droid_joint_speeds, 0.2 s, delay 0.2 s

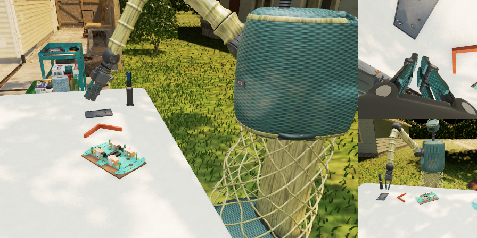R joints 138 24 -9 107 -41 2 -4, 788 -461 138, 50 -1 -86, -29 94 -18, 11. Torso joints 630. Base. Camera 777 937 599, -29 -87 -40, -95 31 3

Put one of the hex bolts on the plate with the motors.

[-0.11, 0.68, 0.49, -0.31, 0.11, -0.73, -1.08, 0.90, 0.009, 0.000, 0.000, 0.00]
